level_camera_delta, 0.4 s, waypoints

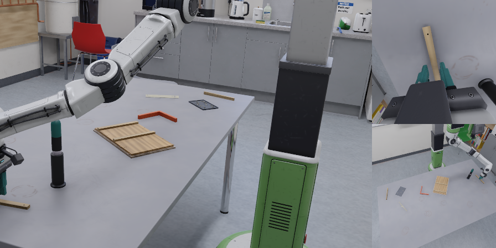R -506 651 1111, 0 100 1, 21 -1 98, 30. Base. Camera 682, 2 34 94, 100 -7 0

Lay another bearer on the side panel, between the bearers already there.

R501509502499499499500 B500500500
